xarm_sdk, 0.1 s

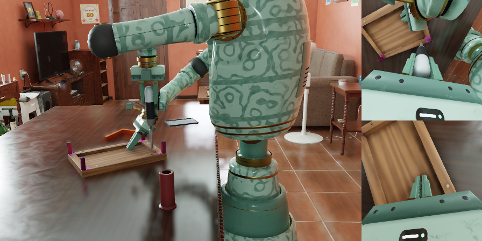R 463 64 26, 45 38 -81, 64 -77 -1, 4. L 345 115 223, 1 -2 -100, -95 -30 0, 32. Base. Camera -227 1250 483, 36 -90 -26, -93 -37 -3
right.set_servo_cartesian([462.9, 64.3, 25.6, -179.4, -35.7, 39.1])
right.set_gripper_position(33)
left.set_servo_cartesian([344.9, 115.2, 223.0, 180.0, -1.3, -72.7])
left.set_gripper_position(248)
base.move(0.0, 0.0, 0.0)

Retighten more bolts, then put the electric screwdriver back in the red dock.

right.set_servo_cartesian([462.6, 64.3, 23.2, -179.3, -35.5, 39.1])
right.set_gripper_position(55)
left.set_servo_cartesian([345.1, 115.3, 223.9, 179.9, -1.4, -72.7])
left.set_gripper_position(174)
base.move(0.0, -0.1, 0.0)
